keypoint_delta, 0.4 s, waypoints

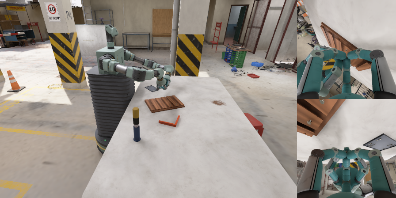R 145 618 1408, 25 82 51, -59 -29 75, 1, tips 0 -9 132, 7 5 131, -7 4 131. L 146 631 1412, -33 66 -68, 29 75 59, 5, tips 0 11 131, 9 -5 131, -10 -5 131. Base. Camera 702, 0 47 88, 100 0 0

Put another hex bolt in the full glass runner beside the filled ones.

R497490493497499504502502497t500501499i496499498m504498497 L507500513502504503498496497t500502501i502498501m498498501 B500500500
